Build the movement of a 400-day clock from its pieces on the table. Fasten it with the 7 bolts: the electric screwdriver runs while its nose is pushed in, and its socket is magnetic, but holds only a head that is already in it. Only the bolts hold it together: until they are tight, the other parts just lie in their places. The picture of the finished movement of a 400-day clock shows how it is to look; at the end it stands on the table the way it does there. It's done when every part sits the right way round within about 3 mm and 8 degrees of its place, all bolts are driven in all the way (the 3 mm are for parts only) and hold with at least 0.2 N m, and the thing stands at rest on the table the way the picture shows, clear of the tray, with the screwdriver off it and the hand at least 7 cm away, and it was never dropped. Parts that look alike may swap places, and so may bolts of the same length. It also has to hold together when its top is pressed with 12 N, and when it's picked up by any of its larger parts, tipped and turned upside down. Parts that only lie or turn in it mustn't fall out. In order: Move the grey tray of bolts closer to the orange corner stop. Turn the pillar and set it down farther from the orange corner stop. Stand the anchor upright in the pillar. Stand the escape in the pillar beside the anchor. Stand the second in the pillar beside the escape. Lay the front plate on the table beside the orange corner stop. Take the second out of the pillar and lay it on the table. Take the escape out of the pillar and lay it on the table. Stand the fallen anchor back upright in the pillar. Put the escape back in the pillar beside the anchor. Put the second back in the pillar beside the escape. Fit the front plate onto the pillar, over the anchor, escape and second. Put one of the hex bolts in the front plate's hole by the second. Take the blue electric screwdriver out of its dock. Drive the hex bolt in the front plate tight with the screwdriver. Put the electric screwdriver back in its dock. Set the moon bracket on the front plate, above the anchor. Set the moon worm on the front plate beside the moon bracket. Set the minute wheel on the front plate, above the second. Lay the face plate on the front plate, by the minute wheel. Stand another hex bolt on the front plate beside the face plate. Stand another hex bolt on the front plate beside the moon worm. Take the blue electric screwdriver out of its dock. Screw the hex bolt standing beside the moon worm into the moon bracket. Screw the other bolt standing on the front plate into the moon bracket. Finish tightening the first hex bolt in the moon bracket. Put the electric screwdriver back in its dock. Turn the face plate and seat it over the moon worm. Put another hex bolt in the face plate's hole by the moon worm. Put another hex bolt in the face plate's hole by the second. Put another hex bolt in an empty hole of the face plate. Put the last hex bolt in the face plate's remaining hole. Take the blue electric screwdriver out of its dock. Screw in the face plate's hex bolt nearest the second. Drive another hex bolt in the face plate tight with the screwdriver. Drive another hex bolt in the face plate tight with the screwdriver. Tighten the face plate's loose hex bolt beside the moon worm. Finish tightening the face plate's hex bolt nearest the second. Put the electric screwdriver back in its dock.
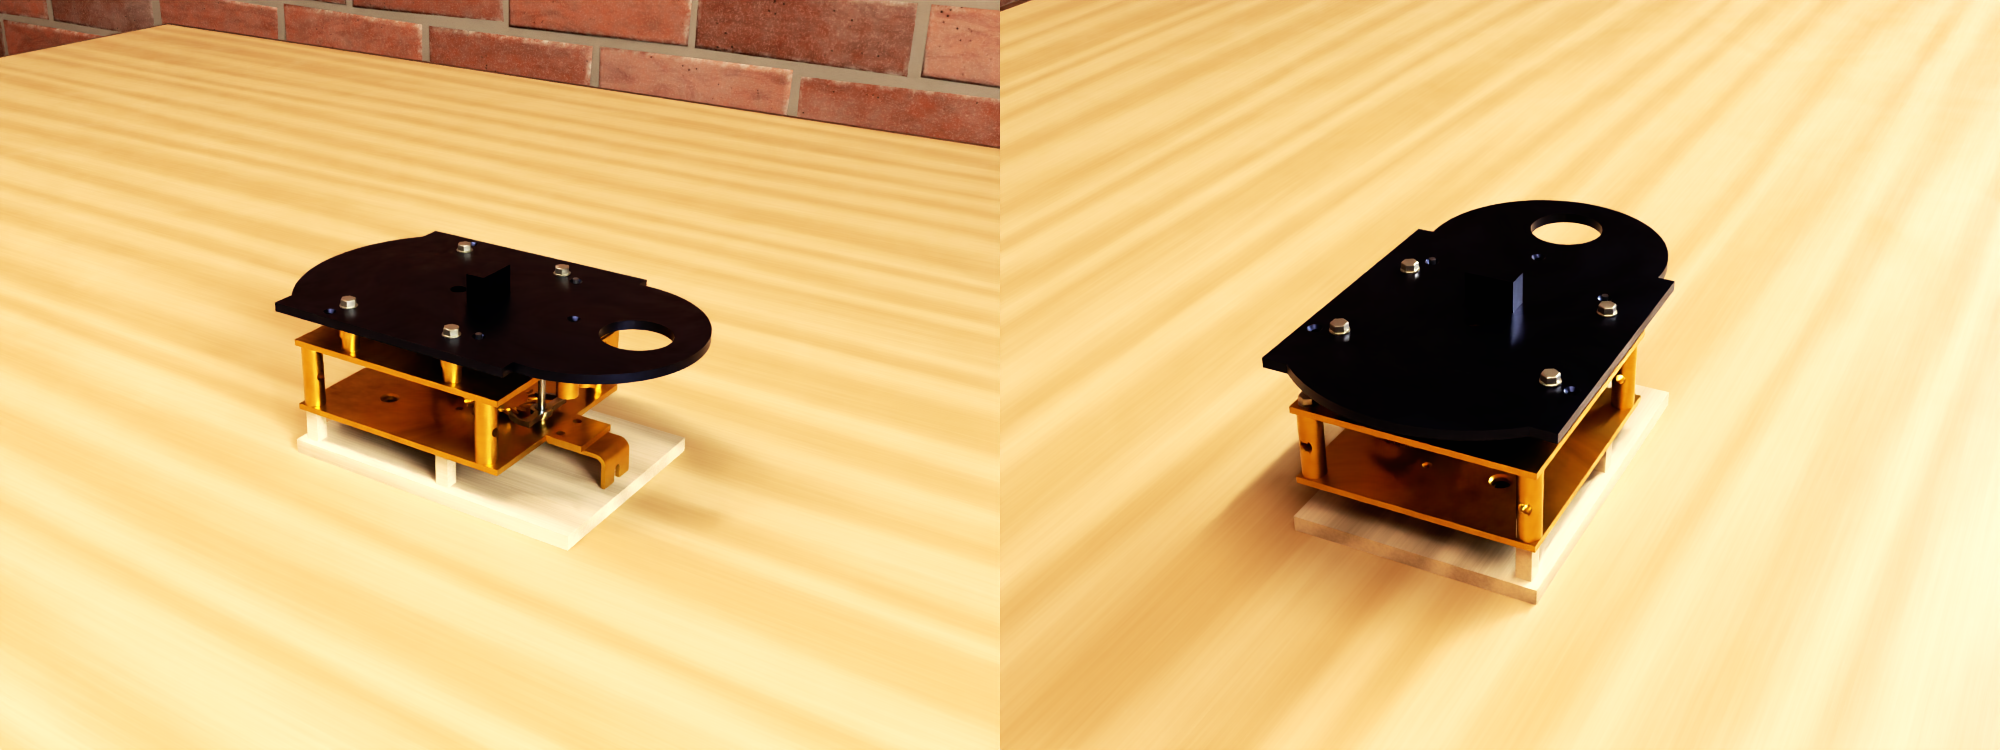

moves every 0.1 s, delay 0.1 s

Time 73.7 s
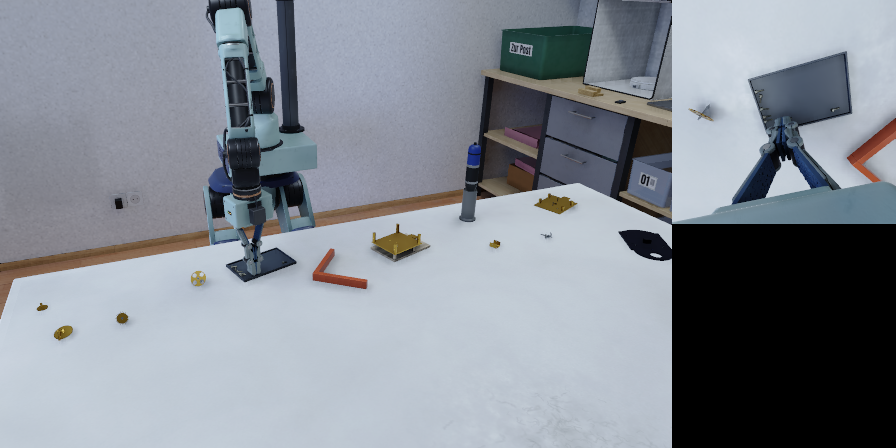C525 R454656529502600501579498561000e444517579

R506502509
R505502508
R506503509
R506502508
R506503508
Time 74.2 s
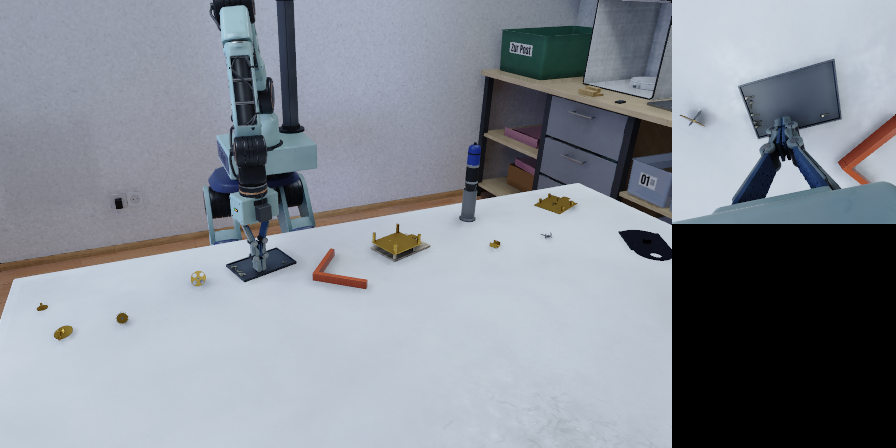C525 R457656533501600501579498561000e446515581

R505500507
R506500507
R505501505
R503502504
R501502502
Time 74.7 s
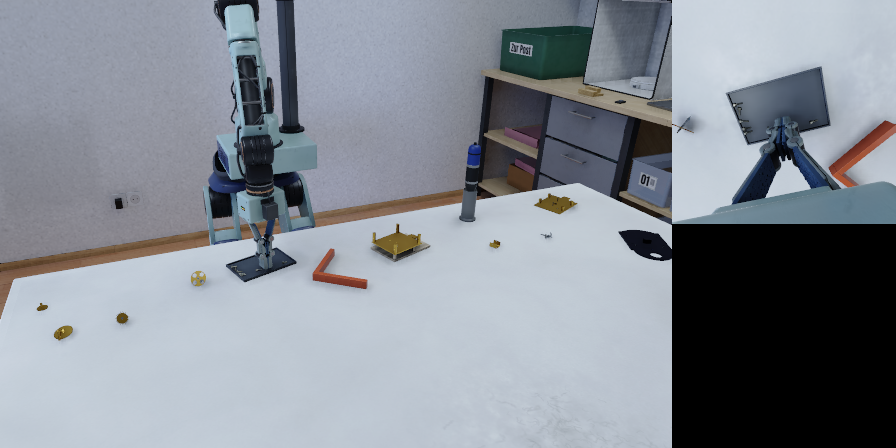C525 R460657536501600501579498561000e448514582

R501502502
R501502501
hold
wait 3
R500500500
R500497500
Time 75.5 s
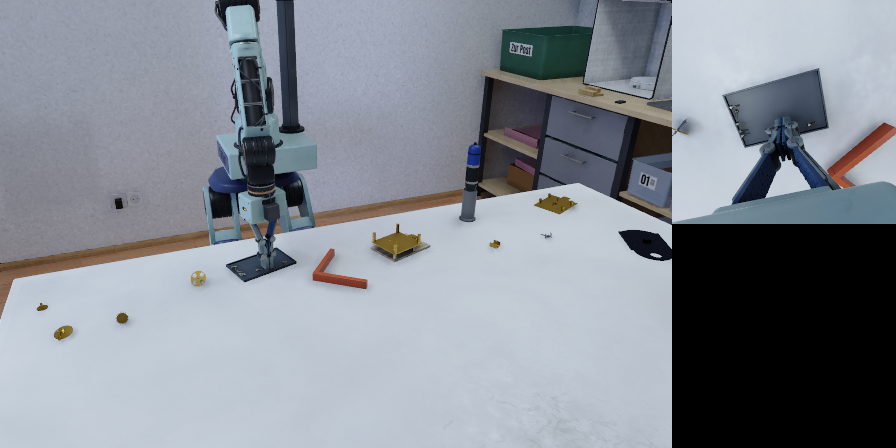C525 R460658537501600501579498561000e448515581

R500494500
R500493500
R500494500
R500502500
R500505500
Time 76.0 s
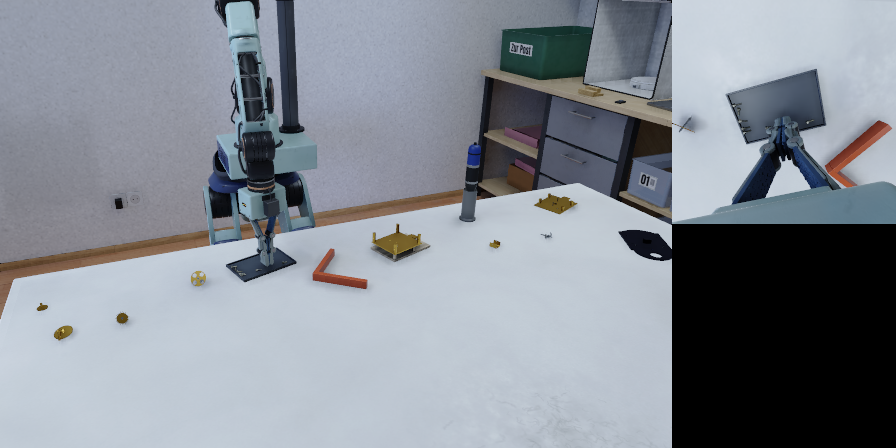C525 R460655537502600501579498561000e448513583

hold
hold
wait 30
R500499500
R499498499
R498496497
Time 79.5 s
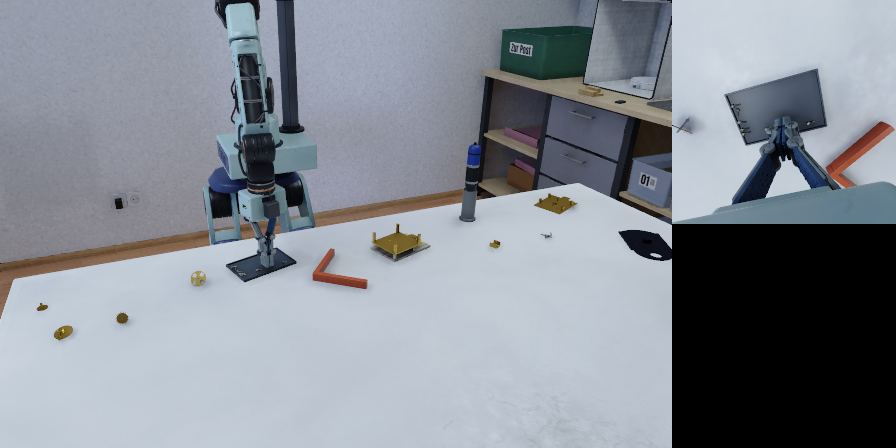C525 R460656537502600501579498561000e448514582

R494495493
R488494488
R482496483
R478498479
R478499478
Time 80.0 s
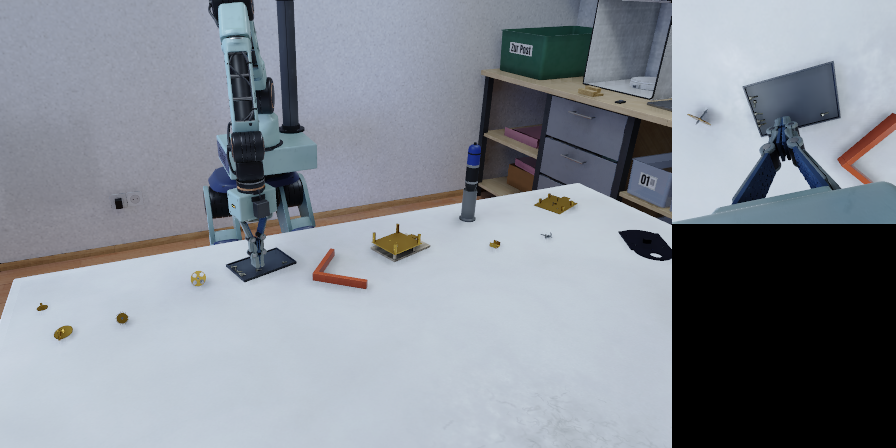C525 R454654531502600501579498561000e444514582

R480500480
R486501487
R492500493
hold
hold
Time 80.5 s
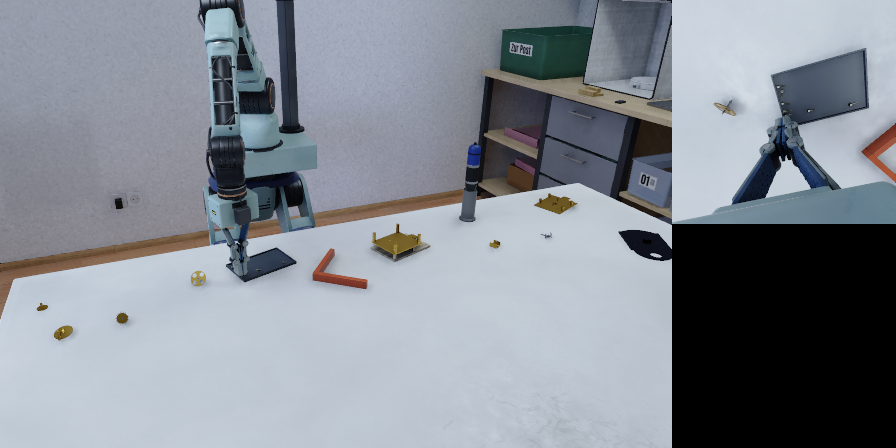C525 R446653524502600502579498561000e439517578

hold
hold
hold
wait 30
R499500500500503500500
R498500501500506500500
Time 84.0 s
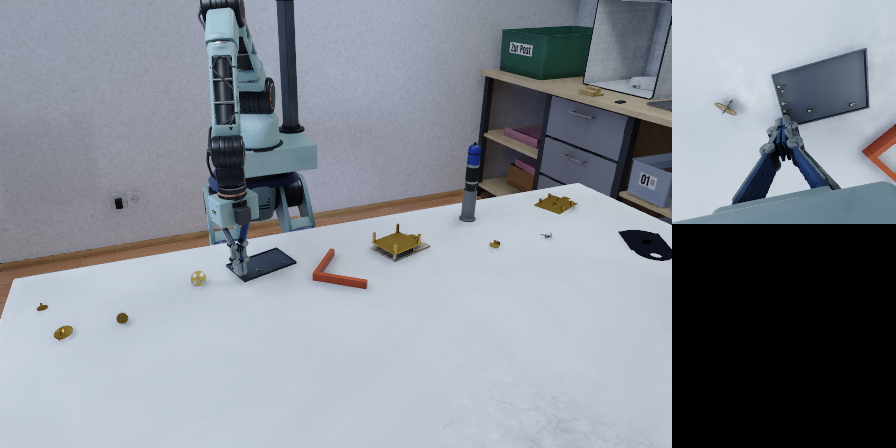C525 R446653524502600501580498560000e439517578

R497500503500512500500
R495500505500518500500
R493500506500523500500
R492500506500527500500
R492501507500530500500
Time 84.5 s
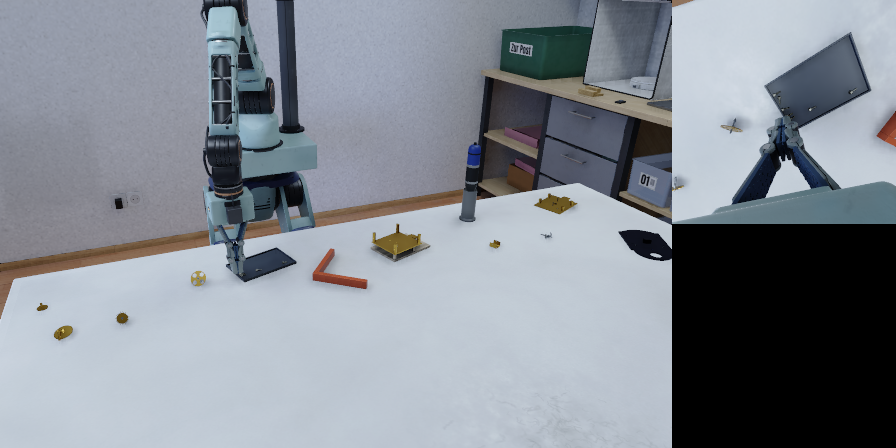C525 R444654526502600501595498533000e441516579

R492501508500530500500
R492500508500530500500
R492500508500530500500
R491500507500530500500
R491500507500530500500
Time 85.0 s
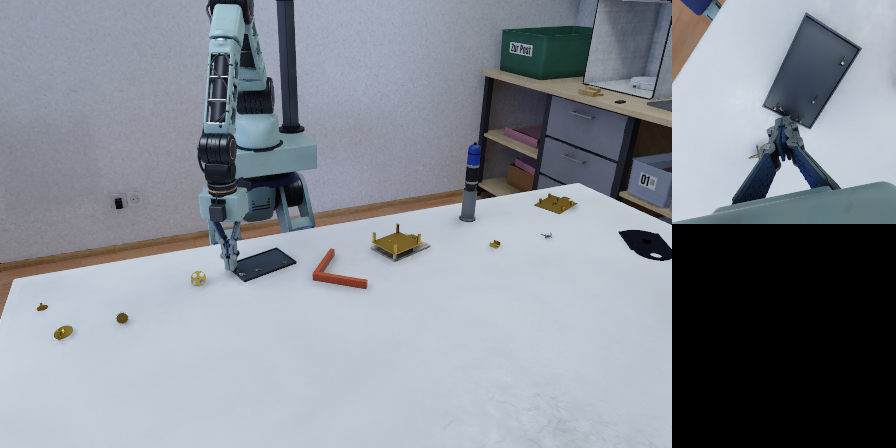C525 R440654529502600499597498476000e444515581

R491500507501530500500
R492501507501529500500
R493501507500526500500
R494501506500523500500
R495500504500517501500
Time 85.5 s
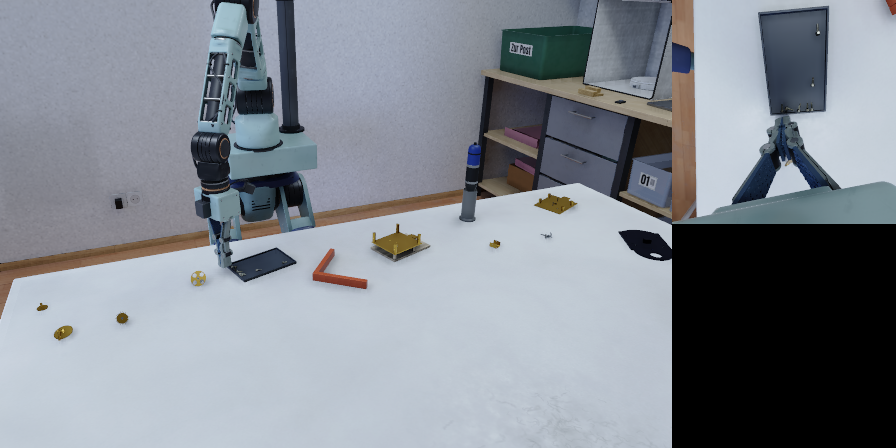C525 R436654532502600499571498429000e447514582

R497500502500510501500
R499500501500505500500
hold
hold
hold
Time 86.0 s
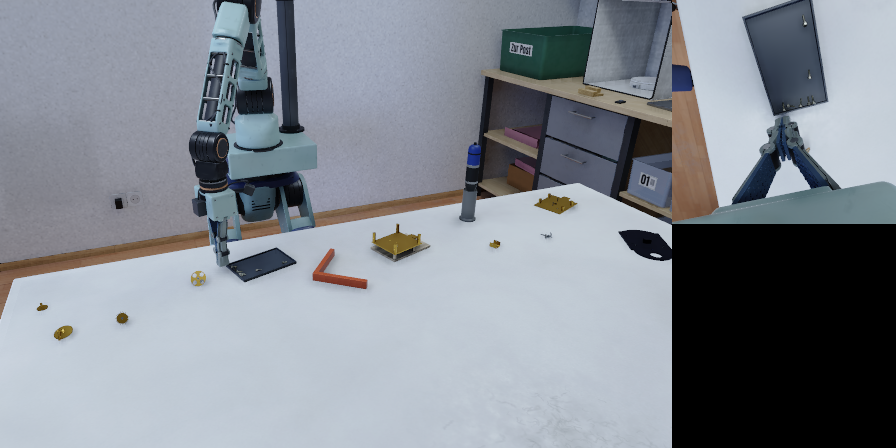C525 R435654533501600498560498420000e448514582

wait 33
R500502500
R500504501
R501505501
R502505501
R502504502
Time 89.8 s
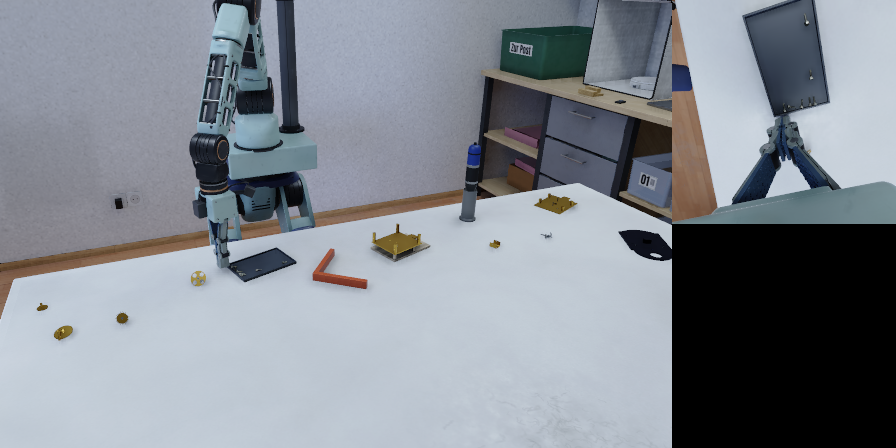C525 R435655533501600499561498420000e448515581

R503502503
R505501504
R507500505
R509499507
R511499508
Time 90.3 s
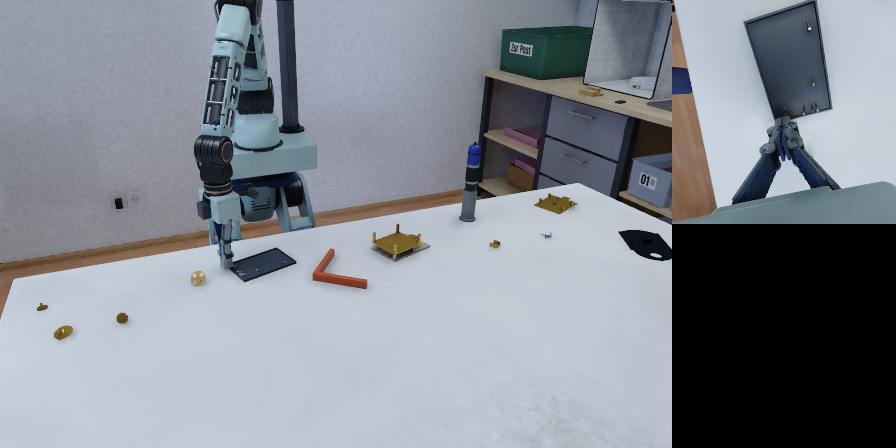C525 R437657535501600499561498420000e449514582

R512500509
R513500509
R513500509
R512500508
R512500508
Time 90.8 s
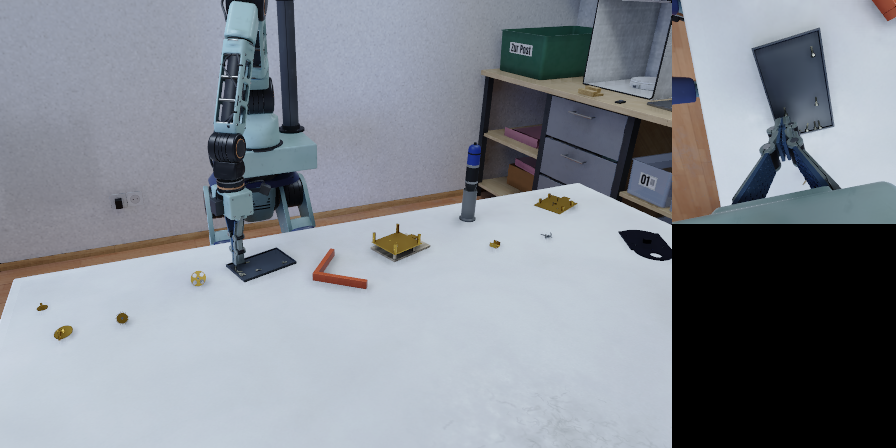C525 R443656539501600498561498420000e453512584

R513500508
R513501508
R512501509
R512500508
R512499508
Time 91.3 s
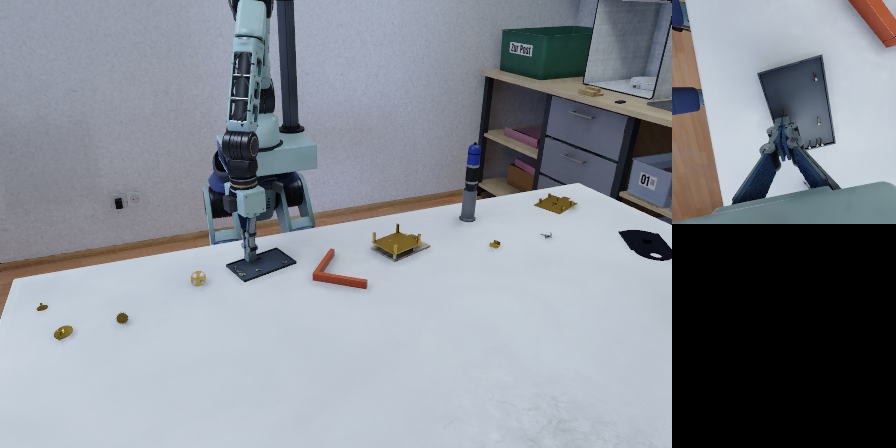C525 R450657544501600498561498420000e456511587

R512499509
R512499508
R510500507
R507500505
R504500503
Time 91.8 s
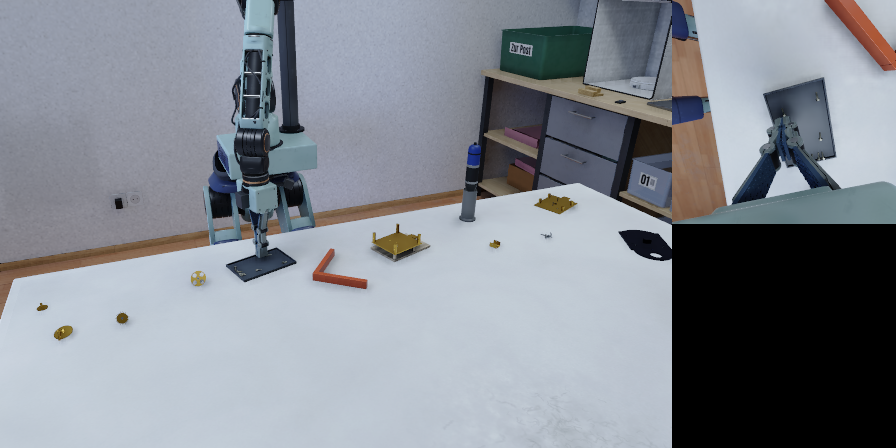C525 R457656549501600498561498420000e460510589

R502500501
hold
hold
hold
R499499499
R497497497
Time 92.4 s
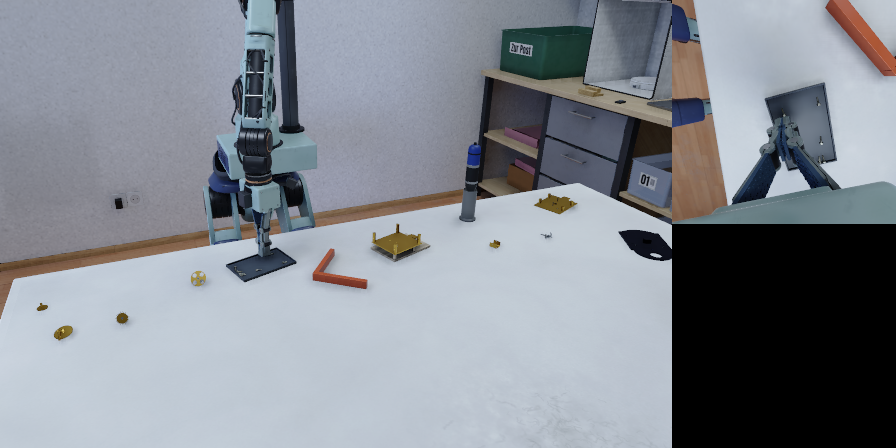C525 R458656549501600498561498420000e461510590

R495495496
R494494495
R495495496
hold
hold
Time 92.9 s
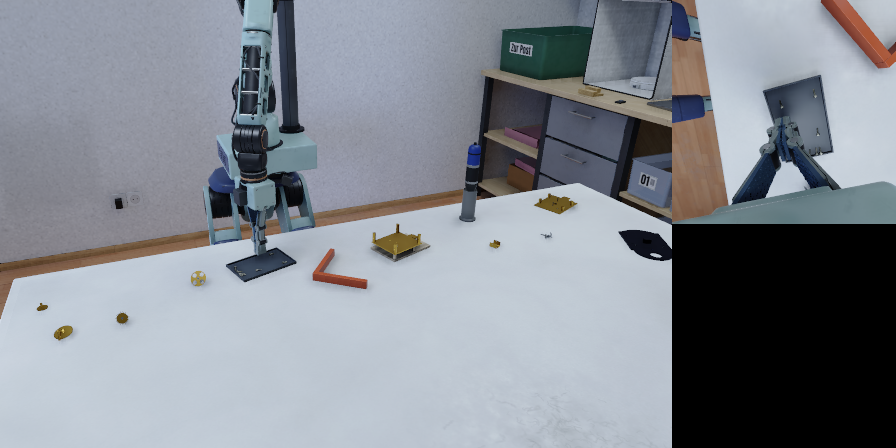C525 R455654547502600498560498420000e459509591

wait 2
R499500500
R497500497
R494501492
R488501484
R483500478
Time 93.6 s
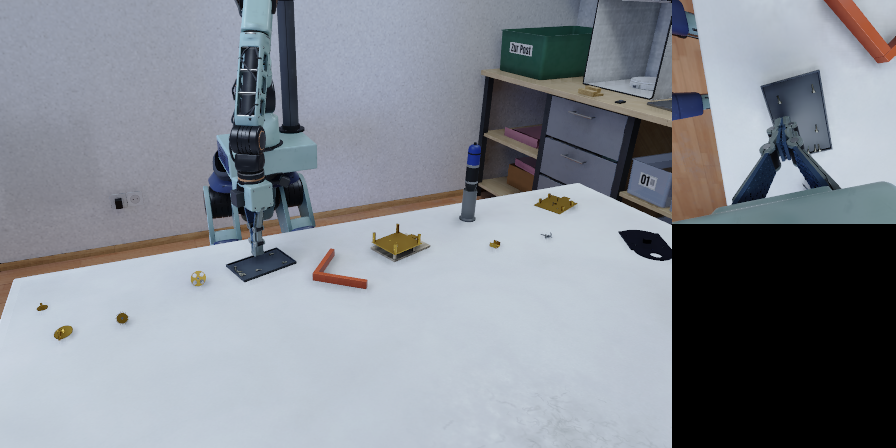C525 R454654546501600499561498420000e459509590

R479500474
R477500470
R479501472
R482501476
R487500484
